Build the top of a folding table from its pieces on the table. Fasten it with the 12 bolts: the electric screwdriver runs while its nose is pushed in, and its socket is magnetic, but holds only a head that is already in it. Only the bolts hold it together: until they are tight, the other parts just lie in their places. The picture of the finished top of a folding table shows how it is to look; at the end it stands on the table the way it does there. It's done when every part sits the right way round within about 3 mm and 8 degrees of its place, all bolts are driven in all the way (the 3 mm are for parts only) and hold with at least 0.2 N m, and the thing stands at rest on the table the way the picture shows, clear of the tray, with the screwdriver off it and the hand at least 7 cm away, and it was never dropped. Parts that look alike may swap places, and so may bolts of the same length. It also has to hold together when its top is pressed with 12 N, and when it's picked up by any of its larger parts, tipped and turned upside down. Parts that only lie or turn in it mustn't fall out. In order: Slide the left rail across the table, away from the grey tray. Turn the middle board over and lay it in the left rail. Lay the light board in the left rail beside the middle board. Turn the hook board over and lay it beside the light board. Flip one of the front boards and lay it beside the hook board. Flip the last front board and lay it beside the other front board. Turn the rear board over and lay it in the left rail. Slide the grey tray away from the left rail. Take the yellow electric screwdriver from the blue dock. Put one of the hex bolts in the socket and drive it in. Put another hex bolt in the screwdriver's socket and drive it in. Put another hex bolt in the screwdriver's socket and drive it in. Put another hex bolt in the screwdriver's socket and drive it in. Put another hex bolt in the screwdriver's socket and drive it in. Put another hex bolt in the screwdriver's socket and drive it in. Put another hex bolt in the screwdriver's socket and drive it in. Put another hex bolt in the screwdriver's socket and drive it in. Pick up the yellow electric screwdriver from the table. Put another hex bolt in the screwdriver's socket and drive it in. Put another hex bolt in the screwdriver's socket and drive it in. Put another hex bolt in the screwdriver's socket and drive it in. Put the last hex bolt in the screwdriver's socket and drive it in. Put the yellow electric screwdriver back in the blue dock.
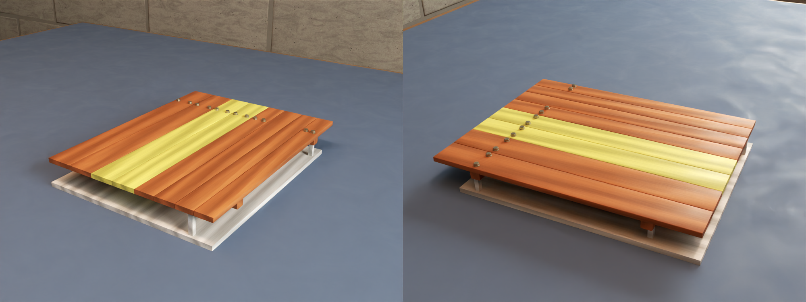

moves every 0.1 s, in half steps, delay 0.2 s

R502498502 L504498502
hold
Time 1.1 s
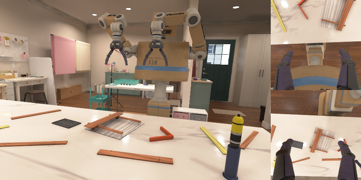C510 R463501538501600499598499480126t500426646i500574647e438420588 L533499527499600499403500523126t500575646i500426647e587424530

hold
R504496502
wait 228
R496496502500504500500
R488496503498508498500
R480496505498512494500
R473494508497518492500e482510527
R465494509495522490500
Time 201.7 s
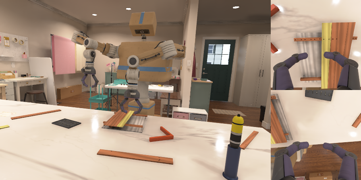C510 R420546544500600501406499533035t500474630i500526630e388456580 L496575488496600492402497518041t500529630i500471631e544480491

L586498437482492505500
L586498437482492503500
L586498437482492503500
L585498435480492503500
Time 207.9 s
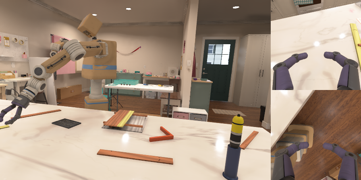C510 R308546644500600501452499588035t500474630i500526630e309456694 L346576433463570439414499551041t500529630i500471631e411486479

B528479466
B520485475
B511492487
hold
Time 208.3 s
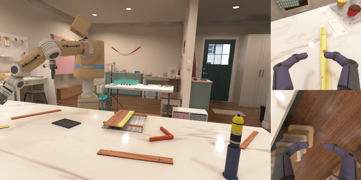C510 R295546661501600501463499593035t500474630i500526630e302456710 L308576447456570444421499561041t500529630i500471631e379486484

hold
hold
hold
hold
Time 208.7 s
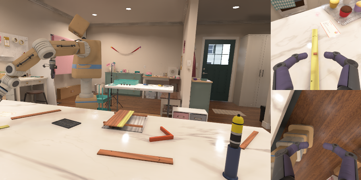C510 R294546664500600501465499594035t500474630i500526630e301456714 L301575450455570445422499563041t500529630i500471631e372486485

hold
hold
hold
hold
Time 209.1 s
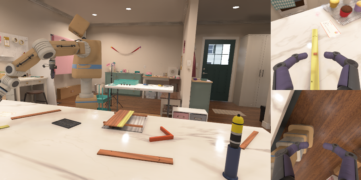C510 R293546664501600501465499594035t500474630i500526630e301456713 L301576450455570445422499563041t500529630i500471631e372486486

hold
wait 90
L502500502
L500510498
L498526494500502500500e491528509
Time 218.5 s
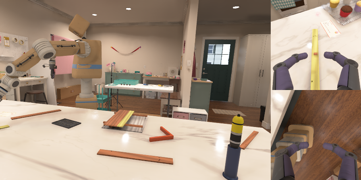C510 R293546664501600501465499594035t500474630i500526630e301456713 L301576450455570445422499563041t500529630i500471631e372486486

L495544488
L495556484
L495560484500502500500
L497558488
